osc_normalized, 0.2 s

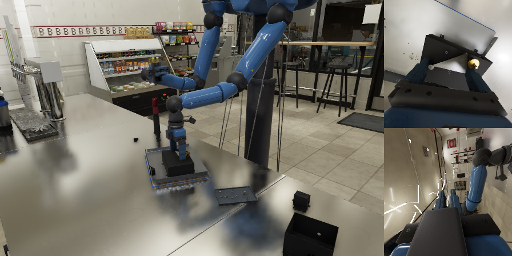R 529 -110 427, 19 96 20, 7 19 -98, 14. L 612 89 92, -1 0 -100, 25 97 0, 88. Base. Camera 1241 932 597, -61 -71 -35, -76 65 -3

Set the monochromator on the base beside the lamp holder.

[0.000, 0.000, 0.000, 0.000, 0.000, 0.000, 0.69, -0.002, -0.002, -0.020, 0.000, 0.000, 0.000, -0.66, 0.000, 0.000, 0.000]
